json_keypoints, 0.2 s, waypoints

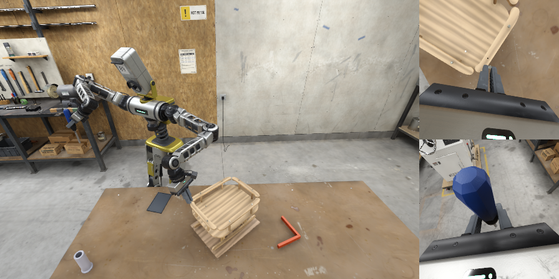R 402 -304 438, 43 -67 -60, -84 -54 0, 32. L 391 561 242, -4 33 -94, 100 1 -4, 6. Base. Camera 880 1003 944, -72 -47 -51, -52 85 -4
{"right": {"points": [350.7, -224.1, 510.3, 424.2, -290.4, 437.8, 380.6, -318.4, 437.7]}, "left": {"points": [395.9, 521.6, 355.2, 404.3, 561.2, 241.4, 378.3, 561.0, 242.4]}, "base": [0.0, 0.0, 0.000]}

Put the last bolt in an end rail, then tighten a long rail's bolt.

{"right": {"points": [350.5, -223.8, 511.0, 419.9, -292.8, 438.6, 384.6, -315.5, 438.5]}, "left": {"points": [388.0, 527.9, 335.5, 396.7, 574.3, 224.7, 376.5, 573.8, 224.7]}}
